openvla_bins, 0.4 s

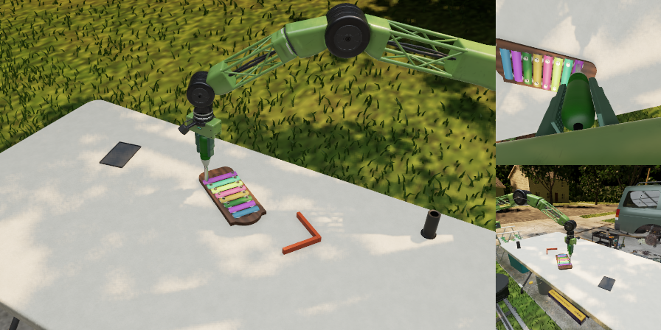R -143 -39 1722, -1 81 59, -83 -34 45, 36. Base. Camera 1123, 1 -81 -59

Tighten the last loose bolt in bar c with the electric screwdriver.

129 124 124 128 128 128 50 128 128 128
